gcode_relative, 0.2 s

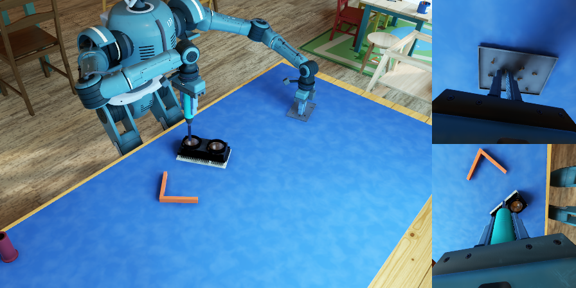R 419 -130 267, 0 0 -100, -100 -1 0, 34. L 526 445 15, 0 1 -100, -19 98 0, 11. Base. Camera 1230 -883 1056, -51 56 -65, 73 68 2

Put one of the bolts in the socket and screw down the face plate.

T1 G91 G1 X0.0 Y0.0 Z0.0 A0.0 B0.0 C0.0 S0.0
T2 G91 G1 X-0.4 Y0.9 Z0.0 A0.0 B0.0 C0.0 S8.3
